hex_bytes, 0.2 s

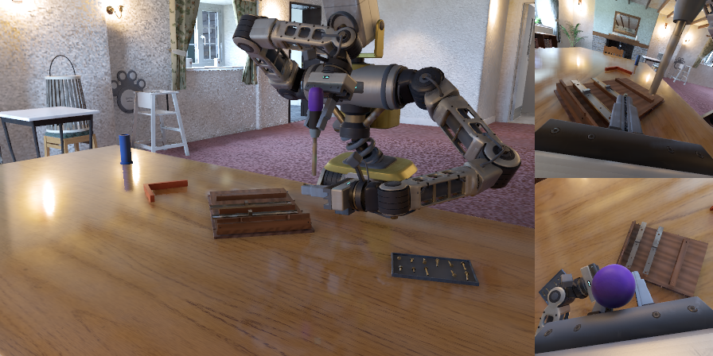R 111 153 1059, -38 87 -33, -67 0 75, 29. L 95 303 1024, -79 8 60, 60 0 80, 2. Base. Camera 1151, 0 26 97, 100 0 0

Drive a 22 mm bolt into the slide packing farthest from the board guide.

800800800800800800FFF800850803800800800FFF800800800
